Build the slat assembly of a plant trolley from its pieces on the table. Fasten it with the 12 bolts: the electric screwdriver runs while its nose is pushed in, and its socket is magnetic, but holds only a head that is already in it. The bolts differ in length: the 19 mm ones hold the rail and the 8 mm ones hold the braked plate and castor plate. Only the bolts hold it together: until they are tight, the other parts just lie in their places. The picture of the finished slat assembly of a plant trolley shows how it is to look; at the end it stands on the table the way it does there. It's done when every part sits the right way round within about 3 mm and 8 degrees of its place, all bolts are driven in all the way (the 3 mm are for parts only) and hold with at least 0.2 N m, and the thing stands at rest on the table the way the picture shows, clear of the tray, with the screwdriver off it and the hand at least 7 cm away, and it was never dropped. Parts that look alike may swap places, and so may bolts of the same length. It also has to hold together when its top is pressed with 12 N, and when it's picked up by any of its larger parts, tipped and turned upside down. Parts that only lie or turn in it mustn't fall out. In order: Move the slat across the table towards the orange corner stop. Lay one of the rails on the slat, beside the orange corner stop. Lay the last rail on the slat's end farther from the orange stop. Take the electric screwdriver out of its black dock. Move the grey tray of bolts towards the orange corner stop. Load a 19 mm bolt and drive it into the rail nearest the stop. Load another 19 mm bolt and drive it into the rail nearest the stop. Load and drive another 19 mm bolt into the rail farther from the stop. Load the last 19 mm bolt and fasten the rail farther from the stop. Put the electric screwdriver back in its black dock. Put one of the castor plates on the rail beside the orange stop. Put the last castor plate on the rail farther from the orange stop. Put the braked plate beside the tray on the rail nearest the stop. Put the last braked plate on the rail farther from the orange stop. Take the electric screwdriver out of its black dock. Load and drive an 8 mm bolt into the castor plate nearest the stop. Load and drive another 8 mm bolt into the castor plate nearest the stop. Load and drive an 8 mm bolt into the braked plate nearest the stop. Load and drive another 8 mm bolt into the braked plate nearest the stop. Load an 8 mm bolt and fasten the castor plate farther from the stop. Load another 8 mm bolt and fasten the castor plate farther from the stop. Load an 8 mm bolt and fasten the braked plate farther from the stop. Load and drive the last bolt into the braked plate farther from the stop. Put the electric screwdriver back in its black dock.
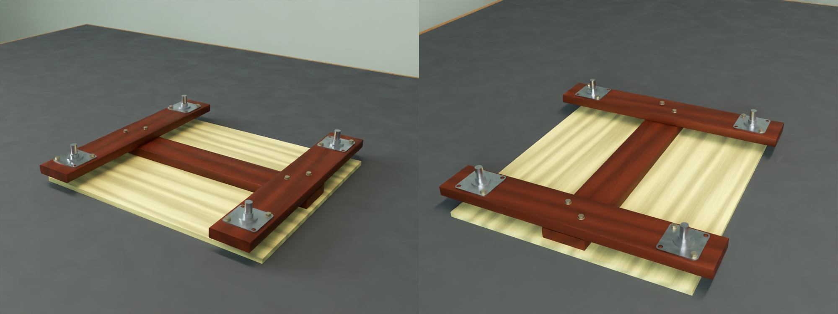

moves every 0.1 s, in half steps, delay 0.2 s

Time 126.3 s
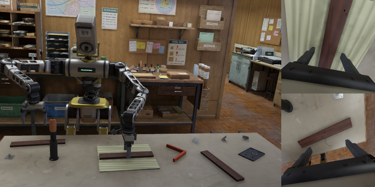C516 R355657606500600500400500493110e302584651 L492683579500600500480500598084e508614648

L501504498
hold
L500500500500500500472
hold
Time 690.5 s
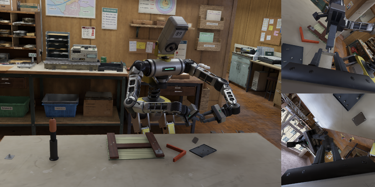C516 R602642631578541547444579525022e494629637 L604644633406532488473455585039e652606709

hold
R500500500498500499478
hold
hold
hold
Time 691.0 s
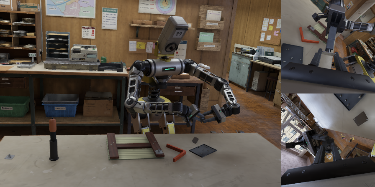C516 R603642632579541546444579525022e495629637 L604644633406532488473455585039e652606709

hold
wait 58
L499500502500500500517
hold
hold
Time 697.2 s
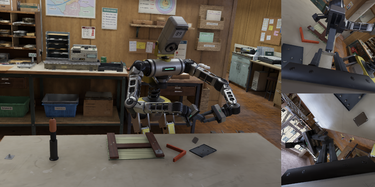C516 R603642632578541546444579525009e495629637 L604643633406532487473455585039e652606709

L506498499
L514494500
R496502499 L529488503500502500500
R492504497 L544484506498502499500
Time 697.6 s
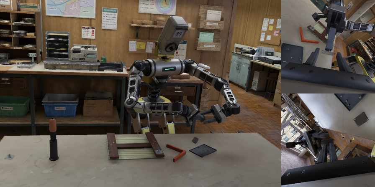C516 R603642631579541546444579525009e495629637 L604644633406532487473455585056e652606709

R478508490497498505500 L551482513495508494500
R459512482493498510500 L556484521491516489500
R439514468491498513500 L552490533483528479500e509466494
R426516456489498517500 L547498549476538471504
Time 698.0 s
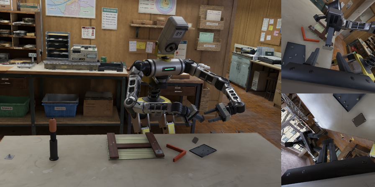C516 R601643631578543546443579524009e494629637 L613641634406533490475457587056e653604709

R416518450488498518500 L543502558472546466500
R410522451486496520500 L539506560470550463500
R406528450485496521500e452464496 L538510558468552461500
R406526450485496521500 L540512554468552461500
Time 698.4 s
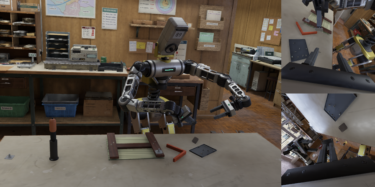C516 R586646622572555543434573517009e484625635 L623640644414551506492475597060e656597710

R405522452486496520500 L545510555468552461500
R402520452486498520500 L547510556468552461503
R402516452485498521500 L546506553468554461500
R405516455485496521500 L546506550467552460500
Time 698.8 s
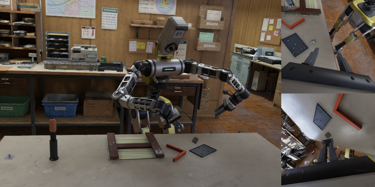C516 R565652612561569538423564508009e474619634 L632642656438576519526496597060e661589716

R409518452486496520500 L548506547467552460496
R410518451486498520500 L551506547468552461497
R407518451485498521500 L546504543470548465500
R405518452485496521500 L538504540475542469500
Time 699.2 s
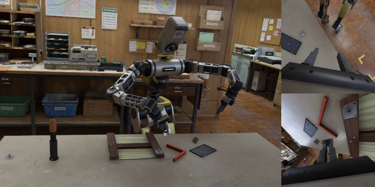C516 R544656601549581532415552500009e466613635 L642643667471594516562506579059e667583729

R405520452486496520500 L526502530483530476500
R406522450485498519500 L516502516489520485500e504492534
R406522453484498520500e481480504 L509500508493510493500
R409520452485496521500
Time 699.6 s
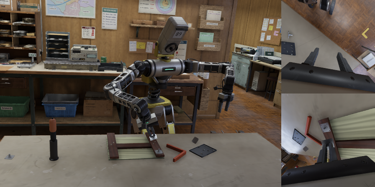C516 R524659591536590524408538493009e462609636 L650644675496600502583502555060e670581743

R408516450486496520500 L502500501500500500500
R407518451486498520500
R406518450484498520500
R407518451484496520500
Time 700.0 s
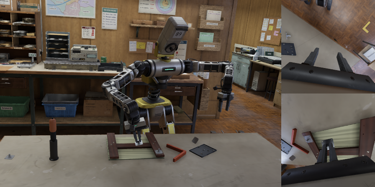C516 R504664581522597514404523487009e459606636 L651644676500600499586501551060e670580746

R415516454486498520500
R427514462489498517500
R445510470491498513500
R463506480493498510500
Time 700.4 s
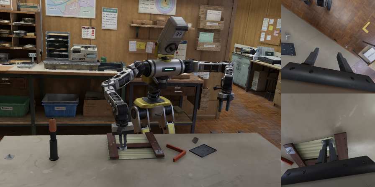C516 R484667570507600504402508484009e459604636 L651644676500600499586501551060e670580746

R482502490
R493500495
hold
hold
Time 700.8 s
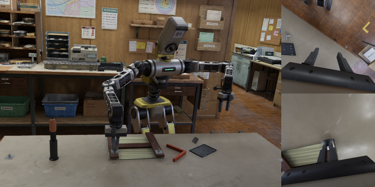C516 R476669566500600500402500482009e459604636 L651644676500600499586501551060e670580746

hold
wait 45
R501502506
R499506512
R496510524
